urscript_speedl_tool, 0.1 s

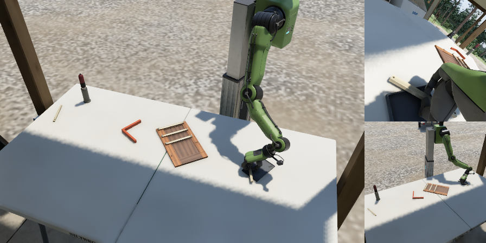R 327 1192 1017, -9 99 4, -99 -10 12, 0, tips 17 37 106, 20 52 108, 7 44 65, -10 42 57. Base. Camera 1197, -1 65 76, 100 1 0

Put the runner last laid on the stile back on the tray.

speedl(in_tool([0.000, 0.000, 0.000, 0.00, 0.00, 0.00]), a=5)
rq_move(255)
set_thumb([0.000, 0.000, 0.000])
set_index([0.000, 0.000, 0.000])
set_middle([0.000, 0.000, 0.000])
set_ring([0.000, 0.000, 0.000])
set_base([0.000, 0.000, 0.00])
